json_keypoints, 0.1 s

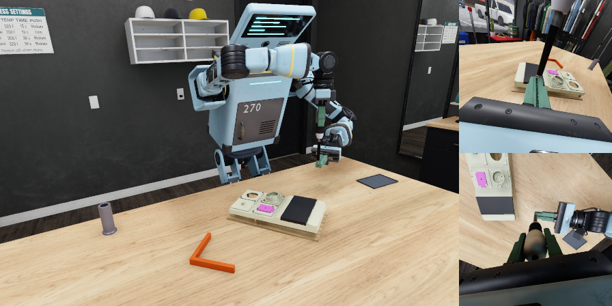R 478 12 1077, 0 0 -100, -74 68 0, 34. L 475 20 907, 49 -86 -16, -87 -50 0, 2. Base. Camera 1203 -731 1294, -85 42 -31, 46 89 -5
{"right": {"points": [477.9, 12.0, 1197.1, 497.8, -6.1, 1077.1, 457.8, 30.6, 1077.2]}, "left": {"points": [415.9, 122.9, 926.7, 465.5, 14.8, 907.2, 484.2, 25.6, 907.1]}, "base": [0.0, 0.0, 0.000]}

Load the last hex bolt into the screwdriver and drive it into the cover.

{"right": {"points": [477.9, 11.7, 1197.6, 485.0, 5.0, 1077.5, 470.3, 18.5, 1077.6]}, "left": {"points": [415.9, 122.9, 926.6, 466.1, 15.2, 907.1, 483.5, 25.1, 907.0]}, "base": [0.0, -0.1, 0.000]}
